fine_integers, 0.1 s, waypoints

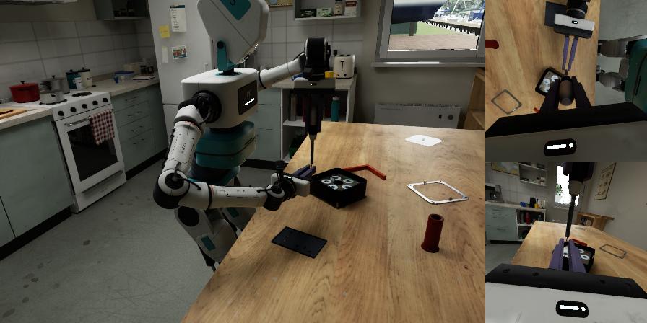R 402 -85 155, 26 97 -3, 97 -26 0, 12. L 405 -76 306, 0 0 -100, -100 -6 0, 29. Base. Camera 588 -1168 650, -35 85 -39, 93 36 -5
40175,-8544,15531,-14244,-10927,-13770,1179,40451,-7550,30639,22802,-21572,26,2928,0,0,0

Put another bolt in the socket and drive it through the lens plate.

40195,-8593,15511,-14317,-10955,-13825,1179,40442,-7679,33000,22812,-21562,35,25,-1,1,5
